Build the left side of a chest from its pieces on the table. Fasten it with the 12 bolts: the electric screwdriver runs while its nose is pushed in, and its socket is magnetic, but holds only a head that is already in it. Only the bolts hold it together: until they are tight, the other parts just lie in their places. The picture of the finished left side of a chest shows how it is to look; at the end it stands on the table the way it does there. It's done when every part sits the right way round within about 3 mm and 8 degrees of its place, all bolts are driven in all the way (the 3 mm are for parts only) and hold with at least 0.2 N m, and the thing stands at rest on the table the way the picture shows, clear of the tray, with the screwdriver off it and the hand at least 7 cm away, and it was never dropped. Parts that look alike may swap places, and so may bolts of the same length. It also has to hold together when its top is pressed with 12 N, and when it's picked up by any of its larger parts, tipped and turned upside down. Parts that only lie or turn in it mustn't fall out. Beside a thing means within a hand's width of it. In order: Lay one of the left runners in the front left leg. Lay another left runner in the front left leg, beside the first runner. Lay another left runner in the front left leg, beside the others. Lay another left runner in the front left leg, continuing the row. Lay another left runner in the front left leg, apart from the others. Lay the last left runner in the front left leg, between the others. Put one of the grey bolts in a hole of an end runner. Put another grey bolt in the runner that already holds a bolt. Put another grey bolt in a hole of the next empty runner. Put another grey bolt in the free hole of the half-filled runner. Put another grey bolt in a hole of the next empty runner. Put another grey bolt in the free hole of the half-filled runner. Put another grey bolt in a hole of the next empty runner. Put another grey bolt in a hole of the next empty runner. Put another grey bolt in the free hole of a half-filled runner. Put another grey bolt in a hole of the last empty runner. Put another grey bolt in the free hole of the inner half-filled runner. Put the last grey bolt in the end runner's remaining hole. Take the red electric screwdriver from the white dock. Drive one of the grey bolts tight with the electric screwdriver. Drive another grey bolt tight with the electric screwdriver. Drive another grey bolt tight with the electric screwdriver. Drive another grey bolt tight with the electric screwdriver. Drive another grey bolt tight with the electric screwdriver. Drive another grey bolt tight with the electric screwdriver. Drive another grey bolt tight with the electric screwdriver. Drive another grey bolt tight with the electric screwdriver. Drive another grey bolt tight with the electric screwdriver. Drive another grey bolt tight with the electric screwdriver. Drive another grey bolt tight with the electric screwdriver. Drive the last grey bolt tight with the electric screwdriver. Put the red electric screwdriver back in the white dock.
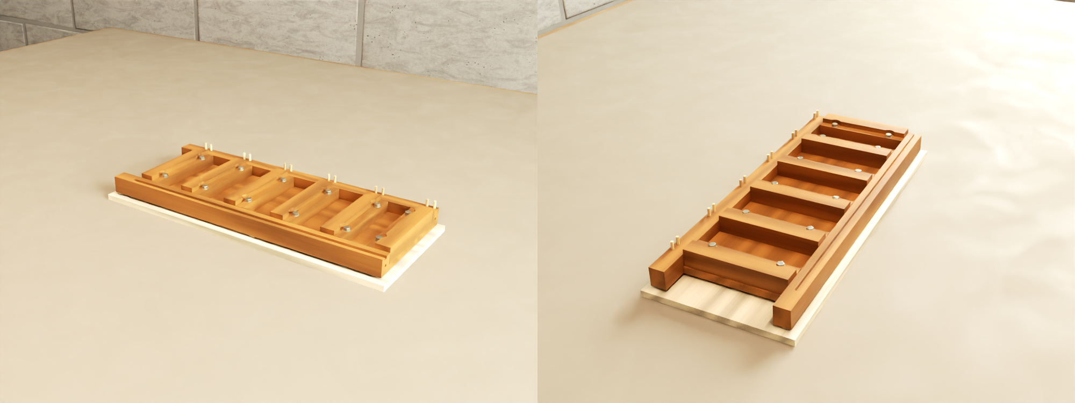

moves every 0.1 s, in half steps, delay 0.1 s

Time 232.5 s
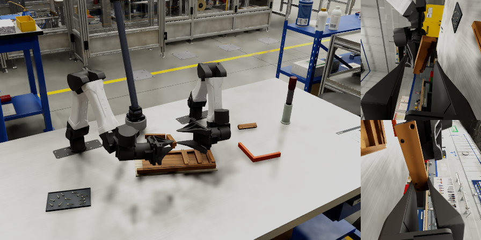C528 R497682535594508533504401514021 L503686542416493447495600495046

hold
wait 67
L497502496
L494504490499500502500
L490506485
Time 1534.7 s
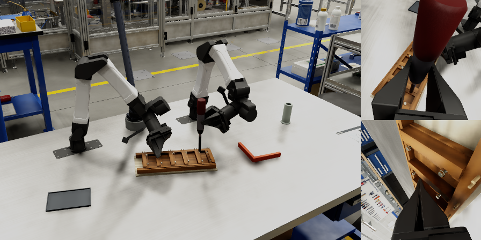C528 R482713552545562436474578558000 L523677565417538459452489587029

L489484496494500503500
L487486495
L487488495496502503500
L487490495
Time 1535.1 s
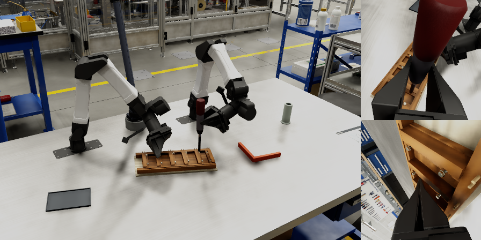C528 R482713552545562436474578558000 L523678565418540459451489587029

L484490496
hold
L486490497494504503500
L486490497
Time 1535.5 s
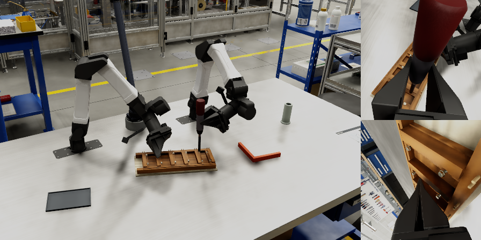C528 R482713552545562436474578558000 L523678564418540459451489586029

hold
hold
hold
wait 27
L490492497
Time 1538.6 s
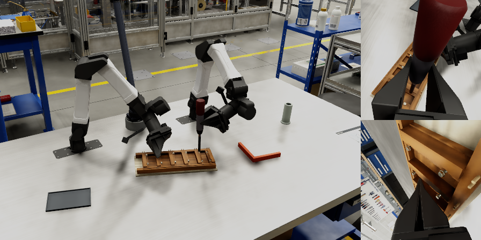C528 R482713552545562436474578558000 L523678564418540459451489586029

L499496497496502503500
L504504497497502501500
L507516499500502500500
L505530503502504497500
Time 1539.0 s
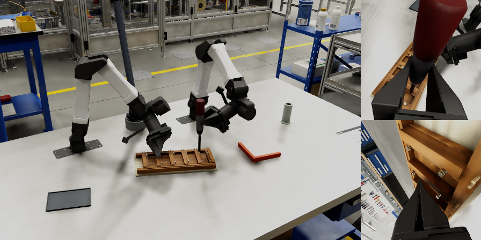C528 R482713552545562436474578558000 L523678565418540459451489587029

L505542503507504492500
L507554504510502487500
L508568507513502485500
L507580508515504481500
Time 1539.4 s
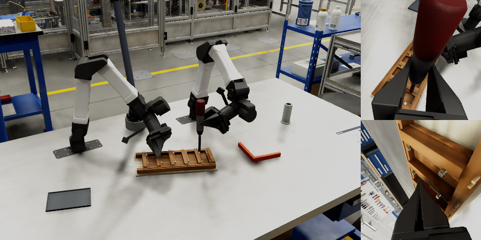C528 R482713552545562436474578558000 L523679565418540460452489587029

L508590511517504478500
L511596513519504474500
L510602515520506472500
L508604514521506471500
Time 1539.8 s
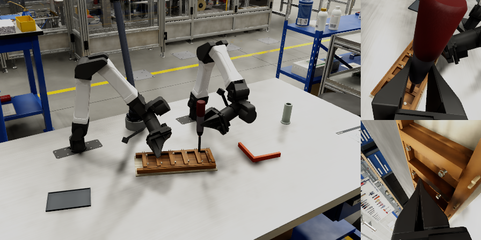C528 R482713552545562436474578558000 L523680565417540460452489587029

L510604515
hold
hold
hold
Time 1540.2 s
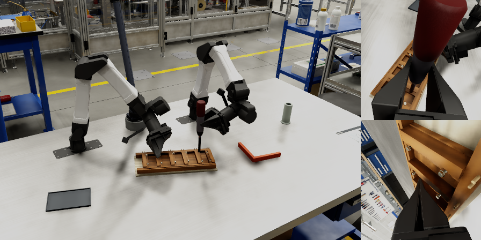C528 R482713552545562436474578558000 L523680565418540460452488587029

L510604515
hold
hold
hold
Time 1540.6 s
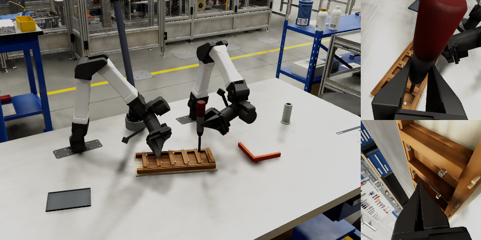C528 R482713552545562436474578558000 L523680565418540460452488587029

hold
hold
hold
hold
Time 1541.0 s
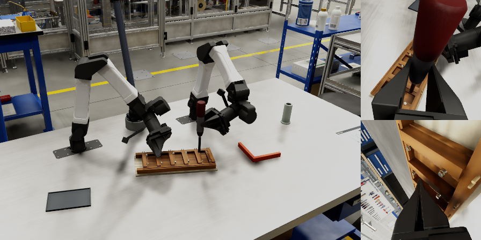C528 R482713552545562436474578558000 L523680565417540460452488587029

hold
hold
hold
hold
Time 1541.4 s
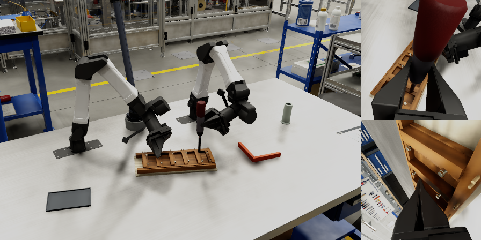C528 R482713552545562436474578558000 L523680565417540460452488587029

hold
hold
hold
hold
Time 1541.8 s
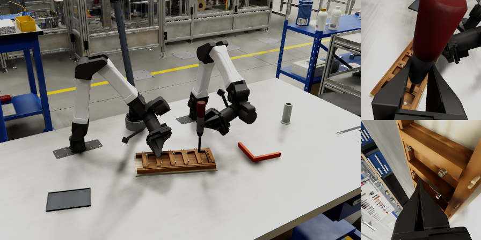C528 R482713552545562436474578558000 L523680565417540460452488587029

hold
hold
hold
hold
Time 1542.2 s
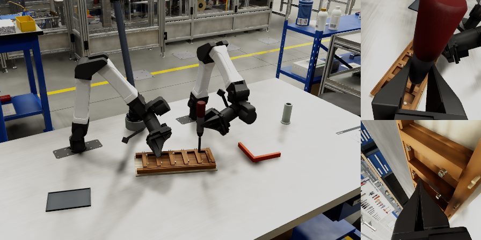C528 R482713552545562436474578558000 L523680565417540460452488587029

hold
hold
hold
hold
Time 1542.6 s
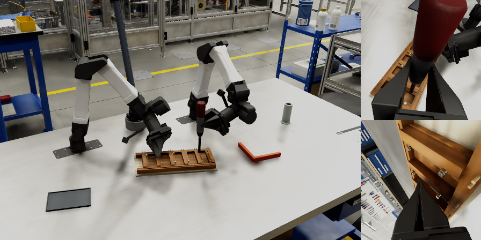C528 R482713552545562436474578558000 L524681565417540460452488587029

hold
hold
hold
hold
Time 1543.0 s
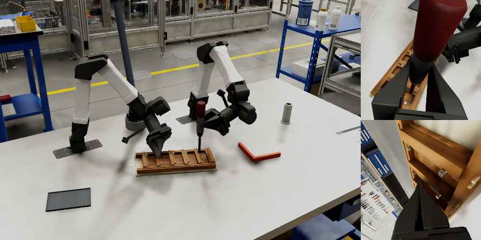C528 R482713552545562436474578558000 L524681565417540460452488587029

hold
hold
hold
hold
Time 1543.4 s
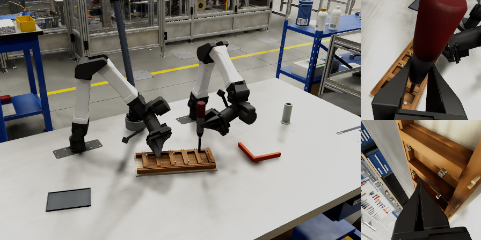C528 R482713552545562436474578558000 L524681565418540460452488587029

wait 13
L510592515
L509582512517506473500
L506570510514504476500
L503554506511504481500
L504538505508502486500
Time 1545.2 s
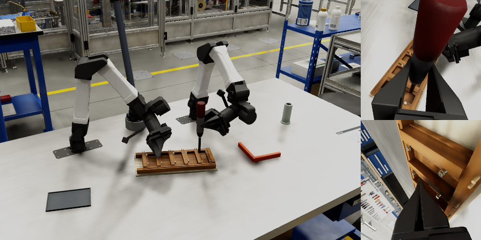C528 R482713552545562436474578558000 L523681565417540460452488587029

L503524502503502490500
L502512501498500495500
L501498498496500500500
L499484497493500505500
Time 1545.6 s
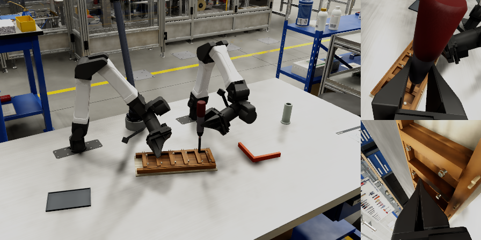C528 R482713552545562436474578558000 L523679565417538459452488587029

L497472496489500508500
L496460495486500513500
L498448495484498516500
L495436493482500520500
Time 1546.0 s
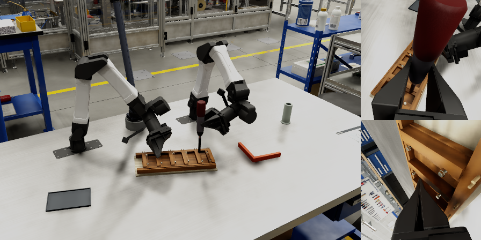C528 R482713552545562436474578558000 L523679565417538459452489587029

L497426494478498522500
L499414493477498524500
L498404492475498525500
L495406493
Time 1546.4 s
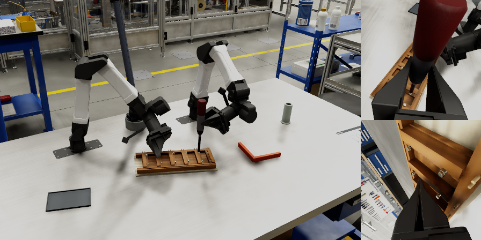C528 R482713552545562436474578558000 L523674564416533457452489587029

L497424498
L498438499490500510500
L498446499492500507500
L497450498494500503500
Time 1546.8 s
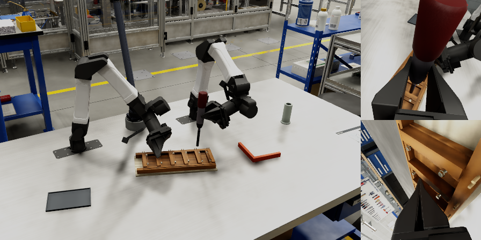C528 R482713552545562436474578558000 L523669564415531457452490587029

L494460499495502502500
L487466499496504500500
L472468496494506499500
L458468490493508501500
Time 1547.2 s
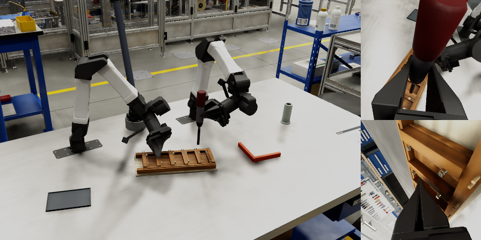C528 R482713552545562436474578558000 L521669564416538461454489588029

L447466488489510503500
L443470491489512508500
L450476495491510508500
L463480497491506508500
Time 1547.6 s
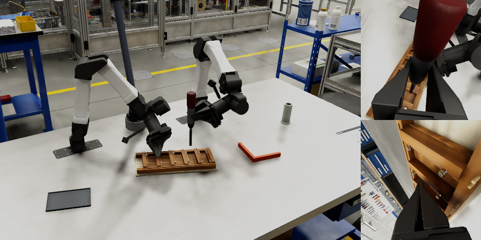C528 R482713552545562436474578558000 L511670563414539467460489591029

L479482497
L490482494491502511500
L496480495
hold
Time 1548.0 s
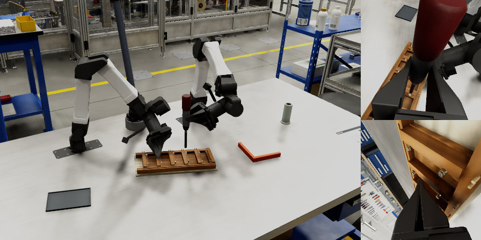C528 R482713552545562436474578558000 L509673563414539469461488591029

hold
hold
hold
hold
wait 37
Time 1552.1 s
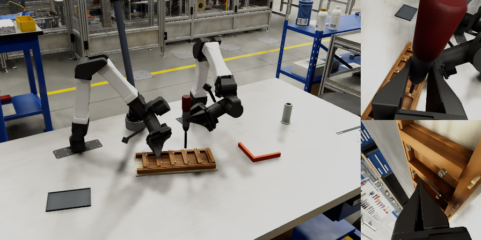C528 R482713552545562436474578558000 L509673563414539469461488591029

hold
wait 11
L497470496
L500472496
L500478496487500511500
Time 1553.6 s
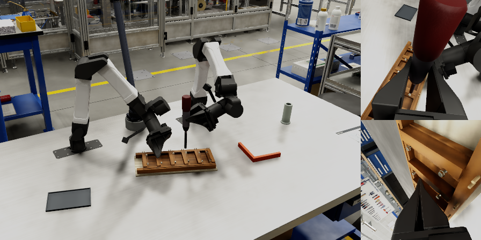C528 R482713552545562436474578558000 L509673563414539468461488591029

L500482496
L502486497
L504486497
L504486497
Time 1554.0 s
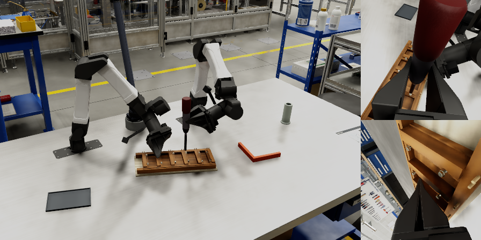C528 R482713552545562436474578558000 L510676562414539468461488591029

L504486497491502508500
L501482498
L501478498492500509500
L505474496
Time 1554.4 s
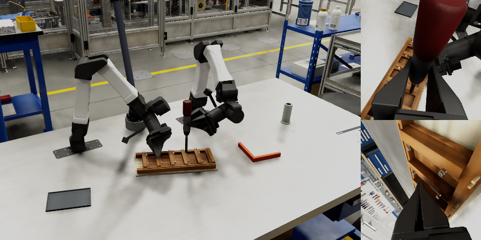C528 R482713552545562436474578558000 L510678563414539468461489592029

L507474495491500508500
L509472496
L509472496
L509472496
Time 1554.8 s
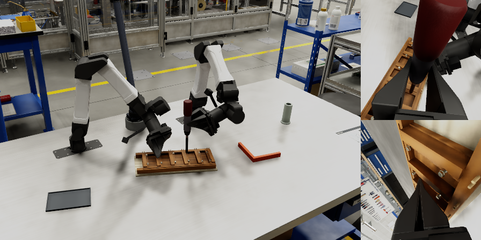C528 R482713552545562436474578558000 L511678563413538469462488592029

L508472498
L505470498
L500470500
L498472499
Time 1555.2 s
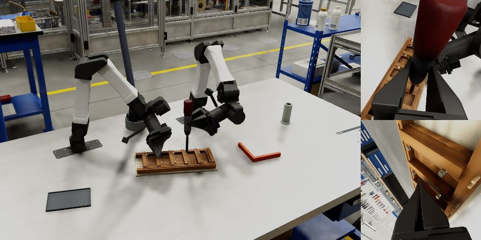C528 R482713552545562436474578558000 L511678563413538469462489592029

L497474498491498504500
L495474497
L494476499
L492474498493500505500
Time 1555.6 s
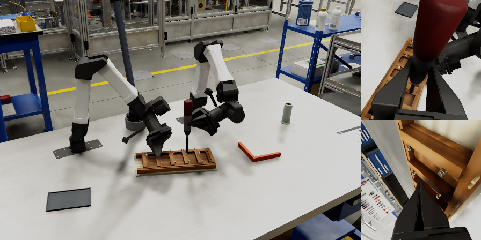C528 R482713552545562436474578558000 L510678563414539468461489592029

L493474496
L492476498493500505500
L492476498
L488480498494502503500
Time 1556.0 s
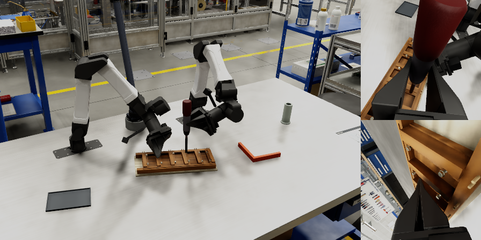C528 R482713552545562436474578558000 L510678563414540468461489591029

L488482498
L488484498494502503500
L485484498
hold
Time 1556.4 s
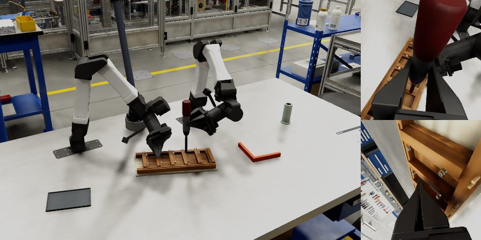C528 R482713552545562436474578558000 L509679563415541467460489591029

hold
hold
hold
hold
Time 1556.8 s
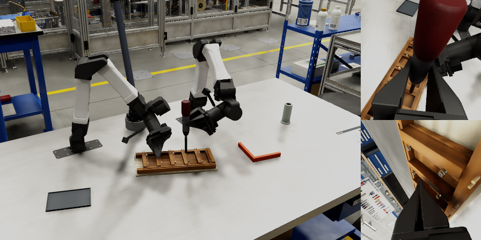C528 R482713552545562436474578558000 L509679563415541467460489591029

hold
hold
hold
hold
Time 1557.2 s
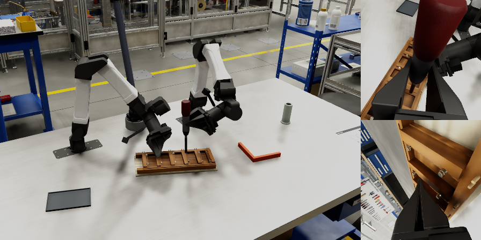C528 R482713552545562436474578558000 L509679563415541467460489591029

hold
hold
hold
hold
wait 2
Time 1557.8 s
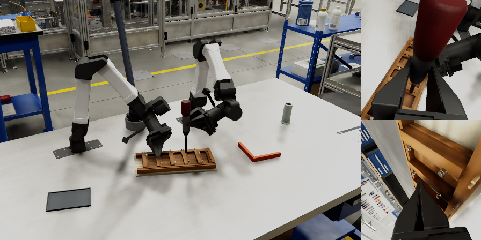C528 R482713552545562436474578558000 L509679563415541467460489591029

hold
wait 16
L494486499
L502490497495502504500
L506496497
